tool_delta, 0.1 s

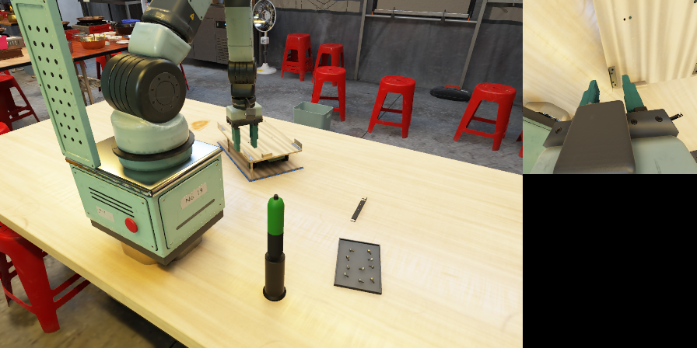R -52 469 956, 0 100 0, 91 0 42, 44. Camera 579, 0 51 86, 100 1 0

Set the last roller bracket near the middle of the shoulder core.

R499500493500500500500
